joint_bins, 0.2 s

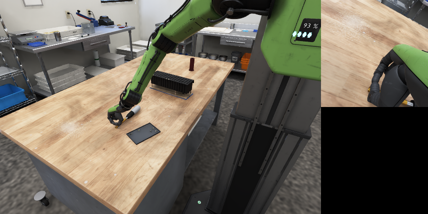R joints -47 52 66 -28 134, 71 -656 21, 14 -2 -99, -8 -100 1, 0, tips 18 39 106, 20 51 108, 7 45 64, -10 42 57. Torso joints 834. Base. Camera 582 -71 606, -72 -43 -54, -51 86 0

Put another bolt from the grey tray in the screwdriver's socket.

136 125 123 128 124 0 128 128 128 128 128 128 128 128 128 128 128 128 128 128 128 128
